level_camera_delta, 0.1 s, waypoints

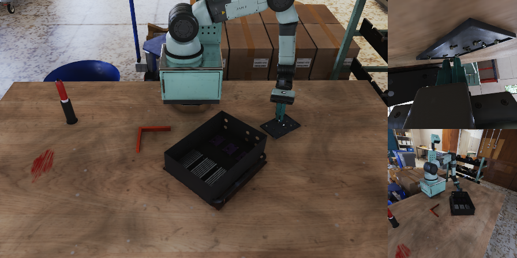R 359 860 1007, -19 59 -79, 97 0 -23, 6. Camera 897, 0 67 74, 100 0 0

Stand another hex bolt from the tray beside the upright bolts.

R501488509508505498498
